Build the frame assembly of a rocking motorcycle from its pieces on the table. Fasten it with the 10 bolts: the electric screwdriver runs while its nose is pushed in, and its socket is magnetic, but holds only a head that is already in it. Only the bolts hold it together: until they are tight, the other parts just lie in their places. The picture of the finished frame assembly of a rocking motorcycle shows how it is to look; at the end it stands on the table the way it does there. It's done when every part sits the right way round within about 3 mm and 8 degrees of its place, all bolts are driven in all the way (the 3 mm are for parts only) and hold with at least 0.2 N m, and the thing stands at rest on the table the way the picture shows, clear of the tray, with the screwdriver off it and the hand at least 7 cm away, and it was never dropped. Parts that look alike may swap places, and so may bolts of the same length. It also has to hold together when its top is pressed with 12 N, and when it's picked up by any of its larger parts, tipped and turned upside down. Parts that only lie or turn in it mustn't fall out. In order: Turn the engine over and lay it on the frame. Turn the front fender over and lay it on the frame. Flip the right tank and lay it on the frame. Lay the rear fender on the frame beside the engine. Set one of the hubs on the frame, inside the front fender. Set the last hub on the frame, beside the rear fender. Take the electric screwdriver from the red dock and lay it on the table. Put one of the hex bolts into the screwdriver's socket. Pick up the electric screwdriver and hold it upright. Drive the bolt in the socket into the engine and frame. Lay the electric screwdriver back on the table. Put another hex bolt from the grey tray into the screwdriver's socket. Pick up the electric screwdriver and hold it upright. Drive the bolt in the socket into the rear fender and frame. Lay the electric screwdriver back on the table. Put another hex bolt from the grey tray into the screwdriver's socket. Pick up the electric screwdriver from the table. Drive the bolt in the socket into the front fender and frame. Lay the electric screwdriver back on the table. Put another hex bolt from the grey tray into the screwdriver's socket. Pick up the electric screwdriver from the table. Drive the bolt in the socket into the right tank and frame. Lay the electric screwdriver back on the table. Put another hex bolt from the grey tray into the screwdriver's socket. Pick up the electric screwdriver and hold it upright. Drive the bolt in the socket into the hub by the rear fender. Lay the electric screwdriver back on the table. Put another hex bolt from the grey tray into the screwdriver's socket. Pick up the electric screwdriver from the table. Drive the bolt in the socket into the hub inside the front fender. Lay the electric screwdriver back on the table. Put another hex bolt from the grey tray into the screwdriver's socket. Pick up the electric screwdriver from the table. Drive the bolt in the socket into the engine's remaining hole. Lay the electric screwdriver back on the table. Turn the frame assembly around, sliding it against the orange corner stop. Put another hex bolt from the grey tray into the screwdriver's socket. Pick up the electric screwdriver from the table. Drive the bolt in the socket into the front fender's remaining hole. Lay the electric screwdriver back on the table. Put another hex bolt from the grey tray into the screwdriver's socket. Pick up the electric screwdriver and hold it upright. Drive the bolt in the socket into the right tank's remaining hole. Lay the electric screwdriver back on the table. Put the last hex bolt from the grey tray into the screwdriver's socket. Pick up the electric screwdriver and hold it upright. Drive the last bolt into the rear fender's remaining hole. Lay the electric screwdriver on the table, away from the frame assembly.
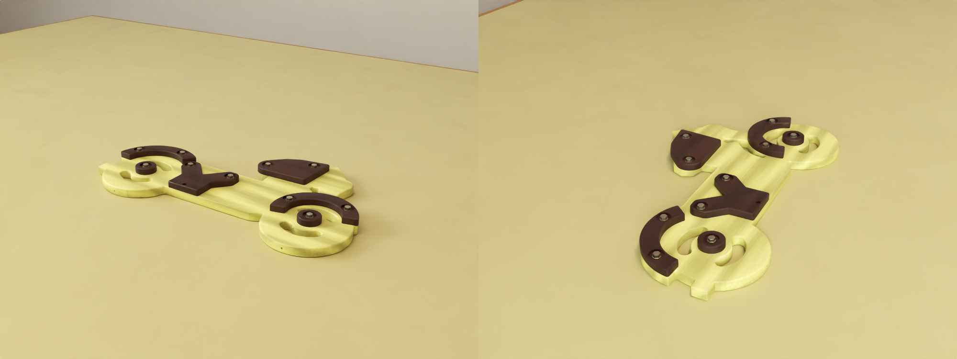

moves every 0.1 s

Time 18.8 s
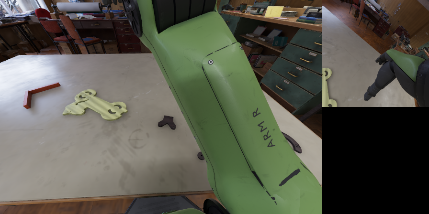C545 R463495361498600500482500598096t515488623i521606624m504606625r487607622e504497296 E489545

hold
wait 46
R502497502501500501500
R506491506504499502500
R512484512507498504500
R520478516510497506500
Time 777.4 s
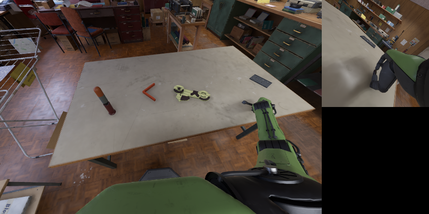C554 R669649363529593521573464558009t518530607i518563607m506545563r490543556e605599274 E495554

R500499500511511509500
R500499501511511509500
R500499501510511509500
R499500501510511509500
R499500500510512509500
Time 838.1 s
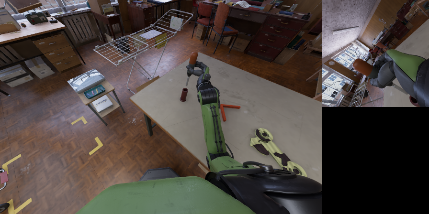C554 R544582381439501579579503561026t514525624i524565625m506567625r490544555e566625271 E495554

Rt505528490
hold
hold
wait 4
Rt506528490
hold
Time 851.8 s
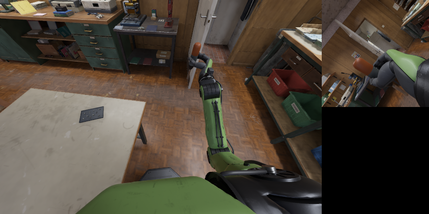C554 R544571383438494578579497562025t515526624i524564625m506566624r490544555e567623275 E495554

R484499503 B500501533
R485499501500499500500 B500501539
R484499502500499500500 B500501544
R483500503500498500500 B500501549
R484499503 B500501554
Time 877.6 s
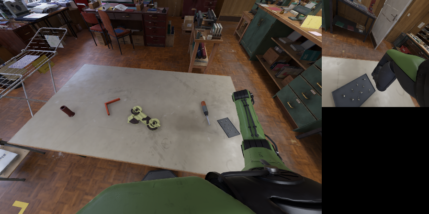C554 R634653334508600504574497433000t521544580i518546624m506543574r490541566e595607276 E495554

R477534483506516496500
R477532482506515496500
R480529483504514496500
R484525486502514498500
R490519492500511500500
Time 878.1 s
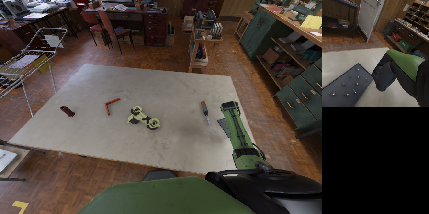C554 R624669325517598509553498415000t521544580i518546624m506543574r490541566e589615271 E495554

R495514498498508501500
R498508500
hold
R500500500500500500500
hold
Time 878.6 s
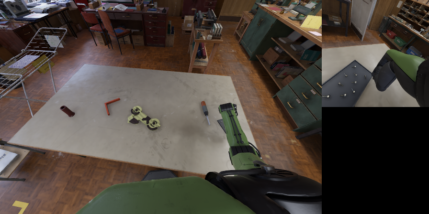C554 R622673324516598506547498412000t521544580i518546624m506543574r490541566e586615273 E495554

hold
hold
hold
hold
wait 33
R501502500
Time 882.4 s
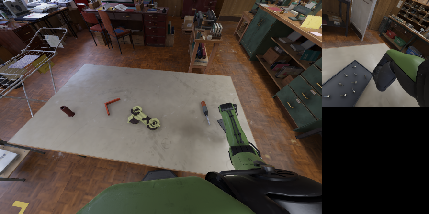C554 R622673324516598506547498412000t521544580i518546624m506543574r490541566e586615274 E495554

R505508500
R508514501501500501500
R506515501
R503512501501500501500
R501507501501501500500
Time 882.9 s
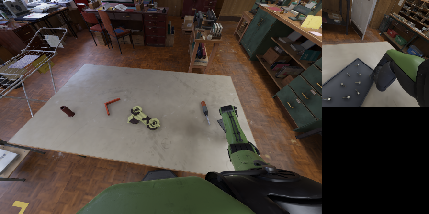C554 R625679325515599507547499412000t521544580i518546624m506543574r490541566e586614276 E495554

R500502502500502500500
R500500502500502500500
R500499502500502500500
R500500501500503500500
R501500502500503500500
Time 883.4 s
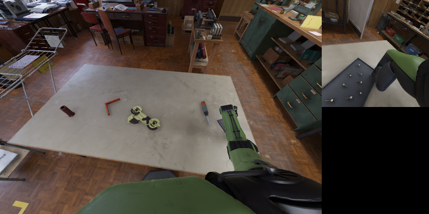C554 R625680326515599507542500409000t521544580i518546624m506543574r490541566e585613278 E495554

R501500502500503500500
R501500502500503500500
R501500501500503500500
R501499502500503500500
R501500502500503500500
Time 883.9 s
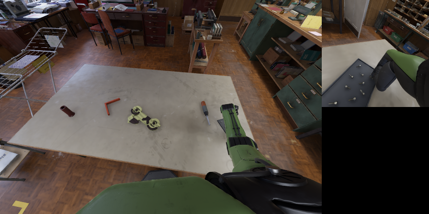C554 R626679327515599506537500407000t521544580i518546624m506543574r490541566e585612282 E495554

R501500502500502500500
R500500501500502500500
R500499501500503500500
R500500501500503500500
R500500502500503500500
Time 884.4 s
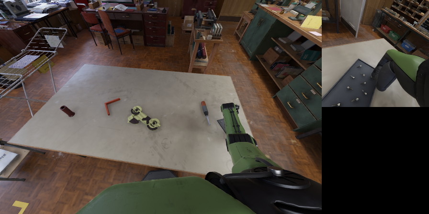C554 R626680327516599505533500406000t521544580i518546624m506543574r490541566e584610284 E495554

R500500501500503500500
R500499501500503500500
R500499501500503500500
R500499502500503500500
R500500501500503500500
